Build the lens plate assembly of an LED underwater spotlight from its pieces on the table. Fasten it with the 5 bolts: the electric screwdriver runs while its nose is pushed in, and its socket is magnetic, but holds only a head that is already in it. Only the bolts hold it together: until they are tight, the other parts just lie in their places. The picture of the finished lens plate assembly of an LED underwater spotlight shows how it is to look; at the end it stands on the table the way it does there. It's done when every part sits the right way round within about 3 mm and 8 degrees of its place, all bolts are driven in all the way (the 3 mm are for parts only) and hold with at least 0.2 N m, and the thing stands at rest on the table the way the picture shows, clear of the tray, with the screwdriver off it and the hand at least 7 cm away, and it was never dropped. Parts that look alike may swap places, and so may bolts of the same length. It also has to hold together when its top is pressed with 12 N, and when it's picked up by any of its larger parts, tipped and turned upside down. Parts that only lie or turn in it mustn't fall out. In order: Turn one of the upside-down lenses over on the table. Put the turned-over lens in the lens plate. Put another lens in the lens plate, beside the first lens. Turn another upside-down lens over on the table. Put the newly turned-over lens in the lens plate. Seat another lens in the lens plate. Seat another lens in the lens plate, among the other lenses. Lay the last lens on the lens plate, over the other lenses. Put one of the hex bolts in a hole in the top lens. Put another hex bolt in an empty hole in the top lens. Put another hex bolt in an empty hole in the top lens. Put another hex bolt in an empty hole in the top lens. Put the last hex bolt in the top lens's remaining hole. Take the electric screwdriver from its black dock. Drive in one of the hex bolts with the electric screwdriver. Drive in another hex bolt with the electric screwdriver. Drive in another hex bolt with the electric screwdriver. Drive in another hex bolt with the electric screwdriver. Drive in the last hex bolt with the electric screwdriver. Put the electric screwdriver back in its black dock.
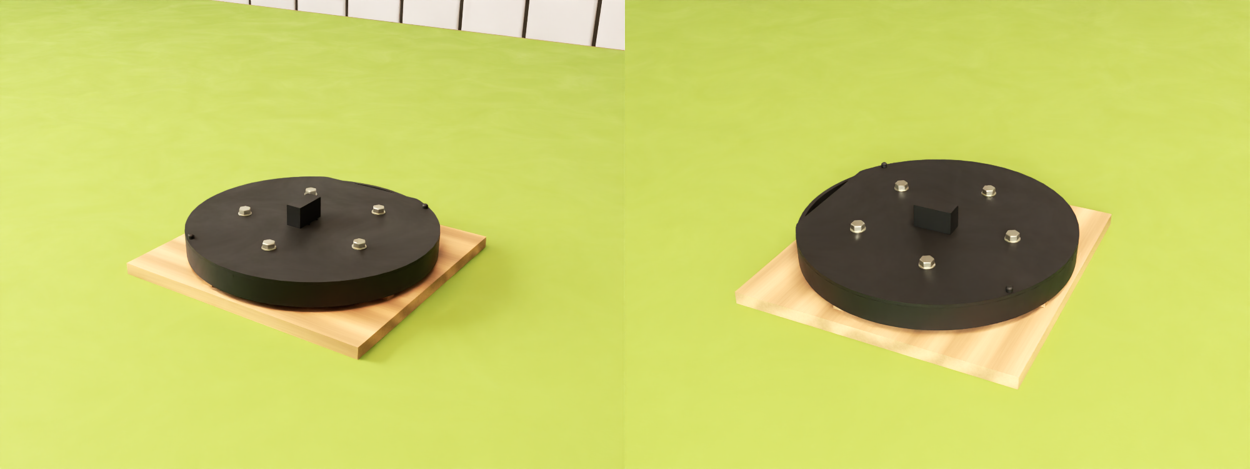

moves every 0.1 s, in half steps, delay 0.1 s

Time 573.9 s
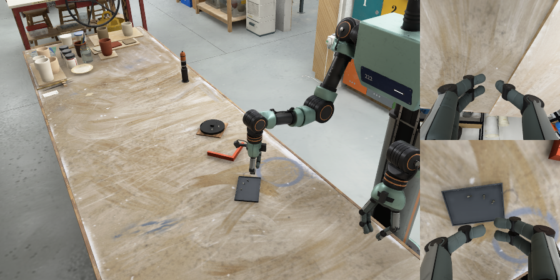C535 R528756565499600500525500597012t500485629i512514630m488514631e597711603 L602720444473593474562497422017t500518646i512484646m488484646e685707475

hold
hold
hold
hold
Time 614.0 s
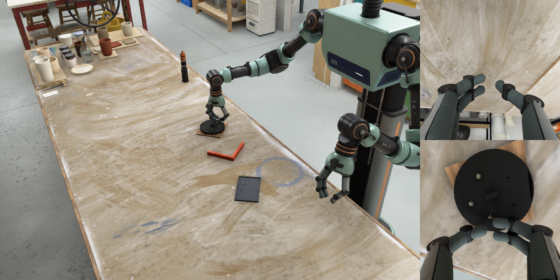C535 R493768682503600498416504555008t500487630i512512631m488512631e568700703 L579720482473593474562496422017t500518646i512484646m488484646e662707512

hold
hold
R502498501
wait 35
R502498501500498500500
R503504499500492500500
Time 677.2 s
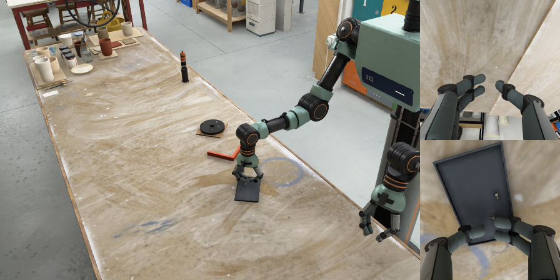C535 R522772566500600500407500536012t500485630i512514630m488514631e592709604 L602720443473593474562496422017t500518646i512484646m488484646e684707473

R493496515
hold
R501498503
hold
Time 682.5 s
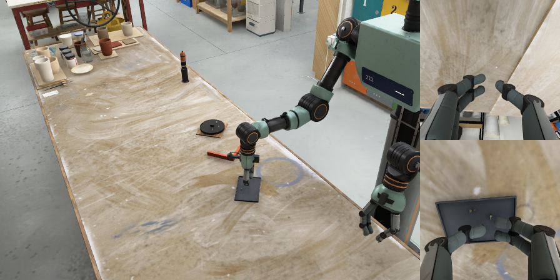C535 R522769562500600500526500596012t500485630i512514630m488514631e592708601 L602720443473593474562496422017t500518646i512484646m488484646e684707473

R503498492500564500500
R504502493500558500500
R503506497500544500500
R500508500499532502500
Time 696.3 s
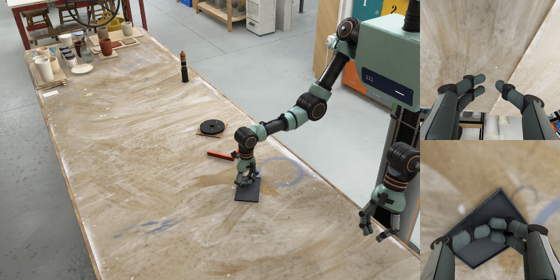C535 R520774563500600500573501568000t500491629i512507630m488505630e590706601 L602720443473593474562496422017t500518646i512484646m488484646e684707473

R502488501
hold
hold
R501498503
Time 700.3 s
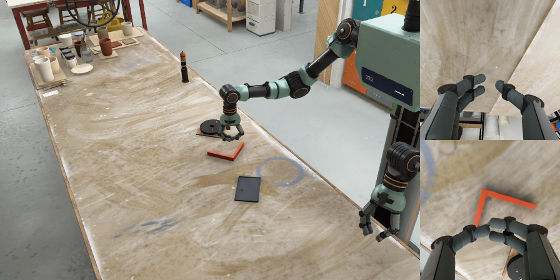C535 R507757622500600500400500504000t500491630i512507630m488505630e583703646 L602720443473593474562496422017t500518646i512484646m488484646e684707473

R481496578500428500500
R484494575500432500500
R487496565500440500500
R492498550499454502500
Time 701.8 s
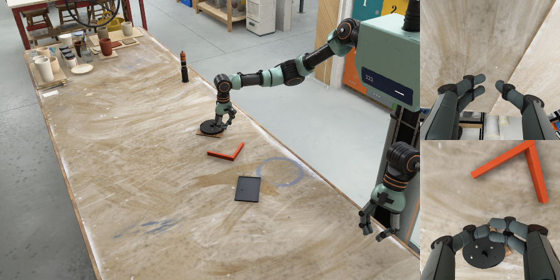C535 R501757646500600500425501434000t500491630i512507630m488505630e579695657 L602720443473593474562496422017t500518646i512484646m488484646e684707473

B501477500
B502462501
B502449501
B502442500
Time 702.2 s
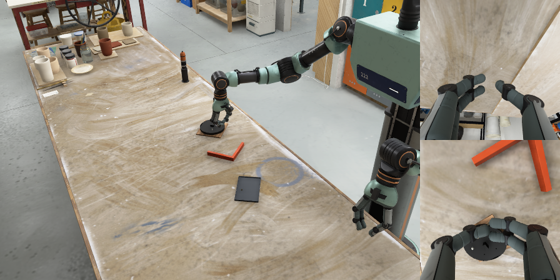C535 R496756654500600501425501434000t500491630i512507630m488505630e575695664 L597720451473593475562497422017t500518646i512484646m488484646e680707480

B503437500
B503439500
B503446501
B502456500
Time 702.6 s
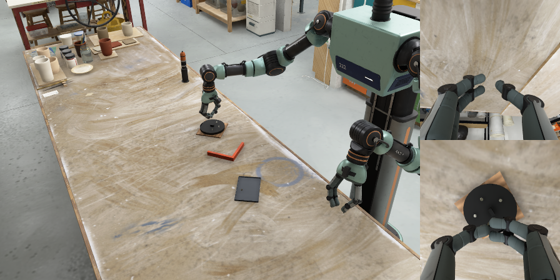C535 R483757677500600500425500434000t500491630i512507630m488505630e563695685 L584720474473593474562496422017t500518646i512484646m488484646e668707501

B501470500
B500486500
R506492494
hold
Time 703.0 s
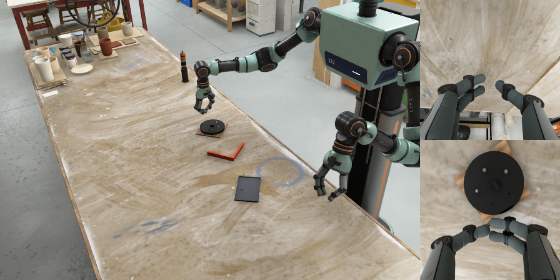C535 R477757687501600500425500434000t500491630i512507630m488505630e556695698 L578719484473593474562496422017t500518646i512484646m488484646e662706513

hold
hold
hold
hold
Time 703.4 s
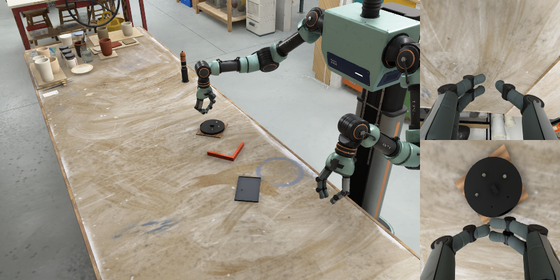C535 R478757685500600501425501434000t500491630i512507630m488505630e556695697 L579720482473593474562496422017t500518646i512484646m488484646e662707513

hold
hold
hold
hold
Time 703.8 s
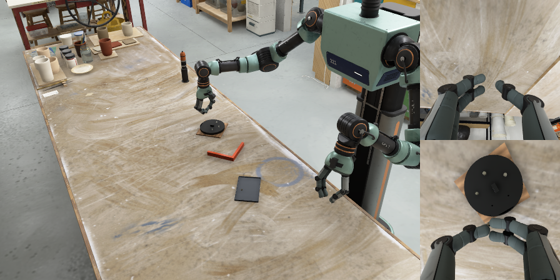C535 R478757686500600500425500434000t500491630i512507630m488505630e556695697 L579720483473593474562496422017t500518646i512484646m488484646e662707513

hold
hold
hold
hold
R503502499
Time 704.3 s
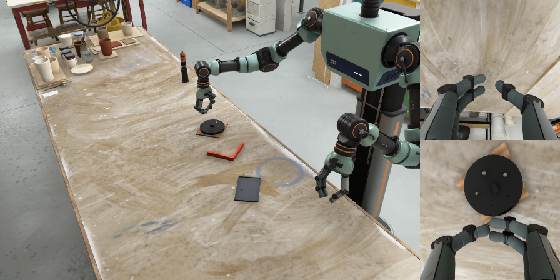C535 R478757686500600500425501434000t500491630i512507630m488505630e556695697 L579720483473593474562496422017t500518646i512484646m488484646e662707513

R504510501
R504520499
R503530499
R503532497
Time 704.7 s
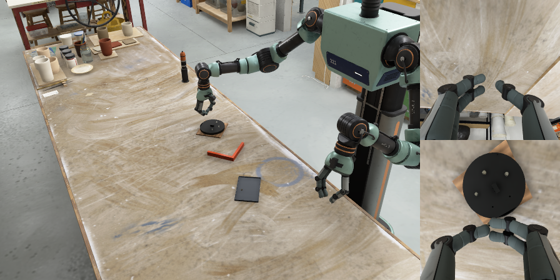C535 R478760686500600500425501434000t500491630i512507630m488505630e556695696 L579720483473593474562496422017t500518646i512484646m488484646e662707513

R503530499
R504522499
R504514499
hold
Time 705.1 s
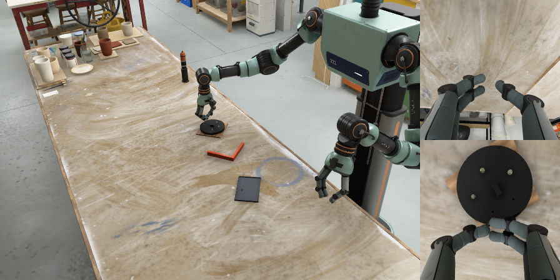C535 R478766685500600500425501434000t500491630i512507630m488505630e556697694 L579720483473593474562496422017t500518646i512484646m488484646e662707513

R502500501
hold
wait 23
R504498499
R506502496
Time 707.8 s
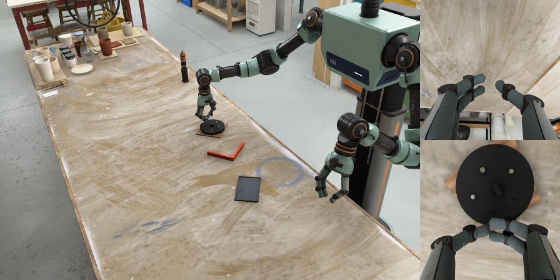C535 R478767685500600500425501434000t500491630i512507630m488505630e556697693 L579720483473593474562496422017t500518646i512484646m488484646e662707513

R509504492
R511508487
R513510485
R511512487
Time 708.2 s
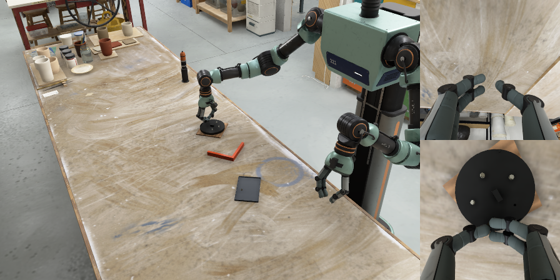C535 R480768683500600500425501434000t500491630i512507630m488505630e558698693 L579720483473593474562496422017t500518646i512484646m488484646e662707513

R508510490
R504506495
hold
hold
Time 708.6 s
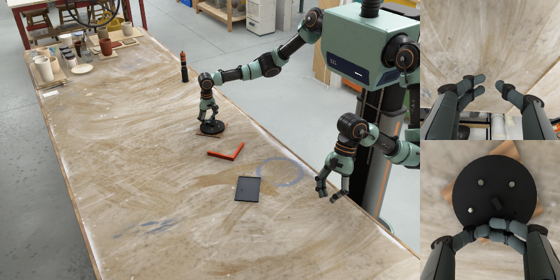C535 R481770682500600500425501434000t500491630i512507630m488505630e558699692 L579720483473593474562496422017t500518646i512484646m488484646e662707513

R502498501
hold
hold
Rt500499500i500501500m500503501
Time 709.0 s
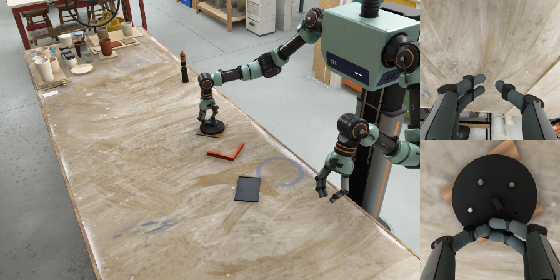C535 R481771682500600500425500434000t500492629i512507630m488505630e558699692 L579720483473593474562496422017t500518646i512484646m488484646e662707513

Rt500496500i500504500m500505501
Rt500495500i500505500m500506501
hold
hold
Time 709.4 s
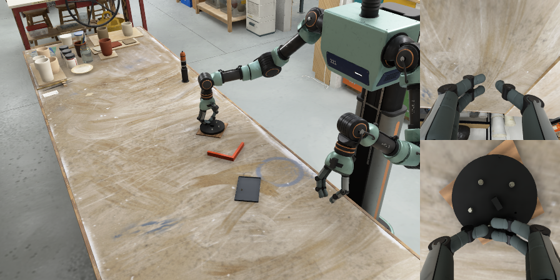C535 R481771682500600500425501434005t500488629i512510630m488510631e558699692 L579720483473593474562496422017t500518646i512484646m488484646e662707513

hold
hold
R502496501
R502494501
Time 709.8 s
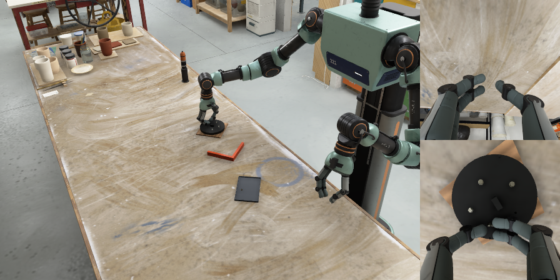C535 R481771682500600500425501434008t500487630i512512630m488512631e558699692 L579720483473593474562496422017t500518646i512484646m488484646e662707513

R502490501
R502488501
R501488503
R498492506501502498500
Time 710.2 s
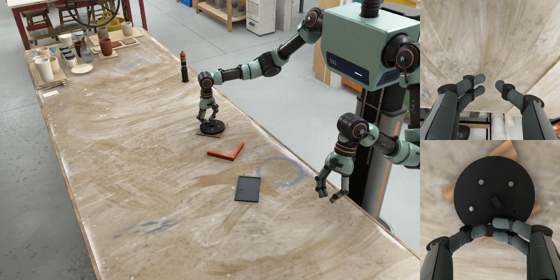C535 R480769682500600500425500434008t500487630i512512630m488512631e559699693 L579720483473593474562496422017t500518646i512484646m488484646e662707513

R493494508503506497500
R490496511503508497500
R492496512503508497500
R494496511503506497500
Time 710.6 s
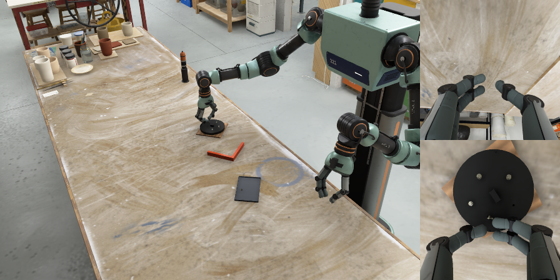C535 R479768684502600502422503437008t500487630i512512630m488512631e556698691 L579720483473593474562496422017t500518646i512484646m488484646e662707513

R499498508
R501498503
hold
hold
hold
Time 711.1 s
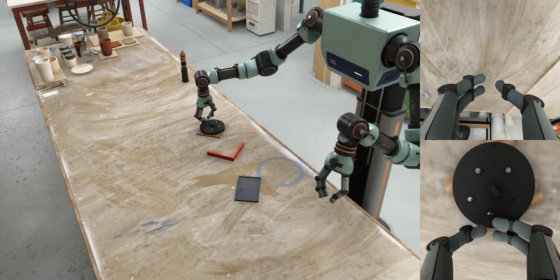C535 R478768685504600503421505439008t500487630i512512630m488512631e554697690 L579720483473593474562496422017t500518646i512484646m488484646e662707513

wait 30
R502496501501490498500
R502498501501478498500
R501502498500472500500
R501506498500472500500
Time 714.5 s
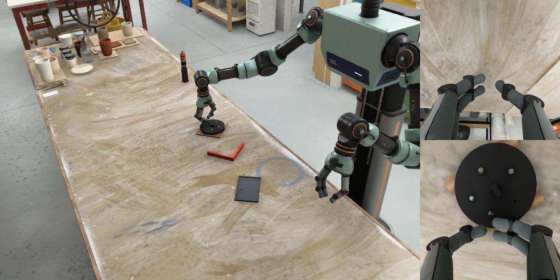C535 R478768685504600504426506433008t500487630i512512630m488512631e554697689 L579720483473593474562496422017t500518646i512484646m488484646e662707513

R502508501500482500500
R502506501
hold
R503500499
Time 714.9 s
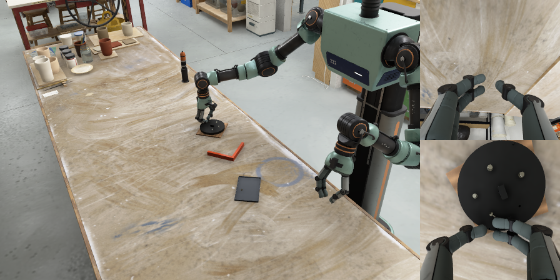C535 R478770685504600504435506424008t500487630i512512630m488512631e554697689 L579720483473593474562496422017t500518646i512484646m488484646e662707513

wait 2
R502498501
R502500501
hold
R500500500500498500500
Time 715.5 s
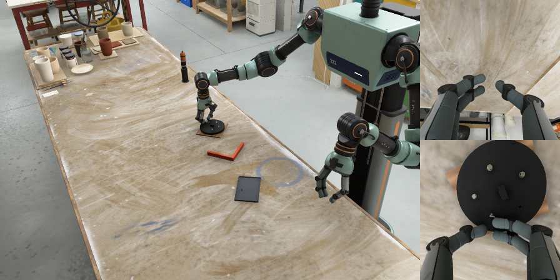C535 R478770685504600504435506424008t500487630i512512630m488512631e554697689 L579720483473593474562496422017t500518646i512484646m488484646e662707513

hold
hold
Rm500501500
hold
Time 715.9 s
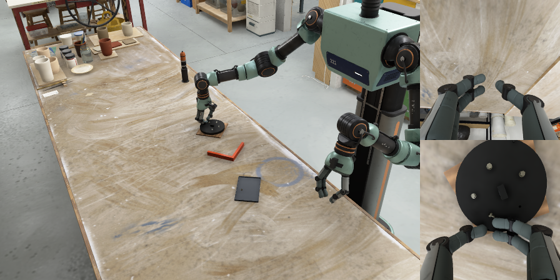C535 R478771685504600504436506424008t500487630i512512630m488511631e553697688 L579720483473593474562496422017t500518646i512484646m488484646e662707513

hold
hold
hold
hold
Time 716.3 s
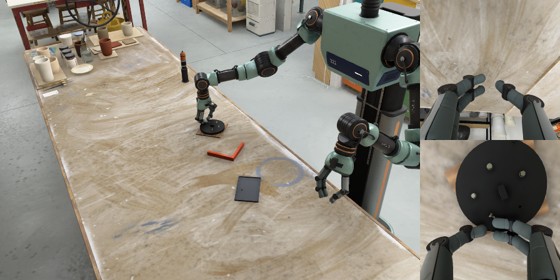C535 R478771685504600504436506424008t500487629i512512630m488512631e553697688 L579720483473593474562496422017t500518646i512484646m488484646e662707513

hold
hold
hold
hold
R501498498
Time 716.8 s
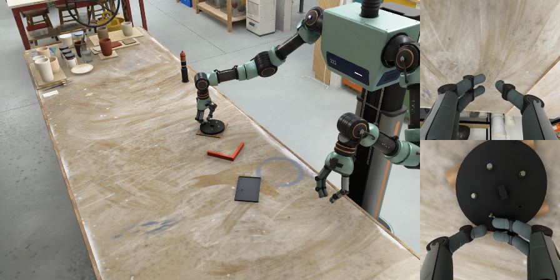C535 R478771685504600504436506424008t500487629i512512630m488512631e553697688 L579720483473593474562496422017t500518646i512484646m488484646e662707513

hold
hold
R502496501
hold
R500496500
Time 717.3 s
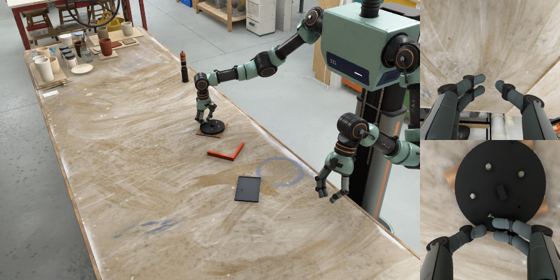C535 R477771684504600504436506424008t500487629i512512630m488512631e553697688 L579720483473593474562496422017t500518646i512484646m488484646e662707513

R500494500
R498492499
R499490502
R502490501
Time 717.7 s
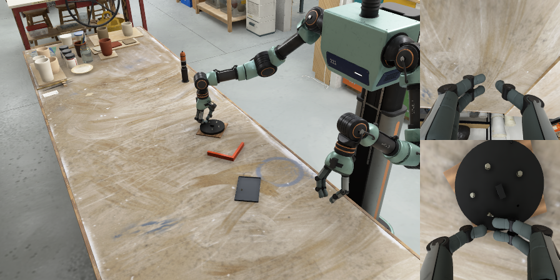C535 R477770684504600504436506424008t500487629i512512630m488512631e553696688 L579720483473593474562496422017t500518646i512484646m488484646e662707513

R502488501
R504488501
R504490501
hold
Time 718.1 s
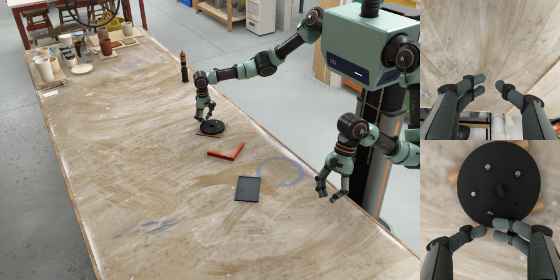C535 R477768685504600504436506424008t500487629i512512630m488512631e553696688 L579720483473593474562496422017t500518646i512484646m488484646e662707513

hold
hold
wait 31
R503502499499492502500
R505508497499486502500
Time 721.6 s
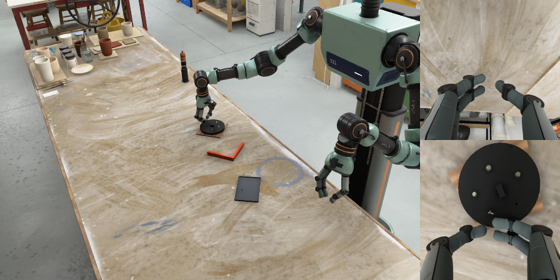C535 R477768685504600504436506424008t500487629i512512630m488512631e553696689 L579720483473593474562496422017t500518646i512484646m488484646e662707513

R507510498500486500500
R504506499
R502504501
hold
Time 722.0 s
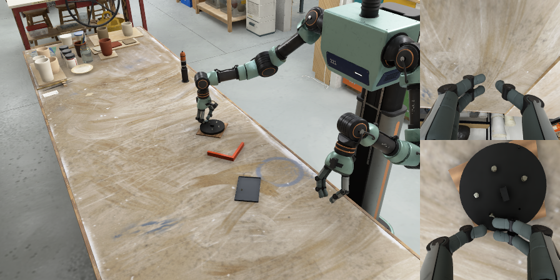C535 R478770684503600504442505419008t500487629i512512630m488512631e554697689 L579720483473593474562496422017t500518646i512484646m488484646e662707513

R502500501
hold
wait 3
R502500501
hold
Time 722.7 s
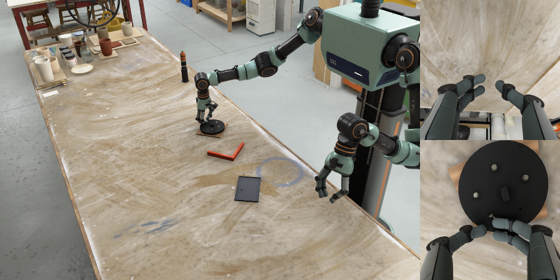C535 R478770684503600504442505419008t500487629i512512630m488512631e554697688 L579720483473593474562496422017t500518646i512484646m488484646e662707513

hold
hold
hold
hold
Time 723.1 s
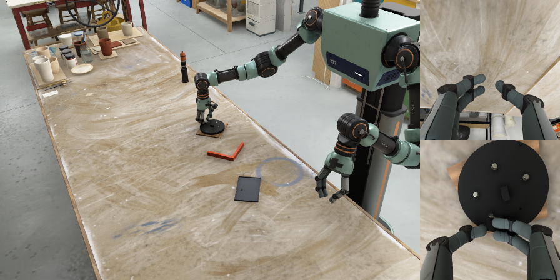C535 R477771684503600504442505419008t500487629i512512630m488512631e554697688 L579720483473593474562496422017t500518646i512484646m488484646e662707513

hold
hold
hold
hold
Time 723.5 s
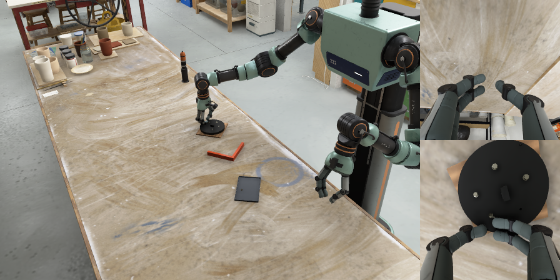C535 R478771684503600504442505419008t500487629i512512630m488512631e554697688 L579720483473593474562496422017t500518646i512484646m488484646e662707513

hold
R501498498
hold
hold
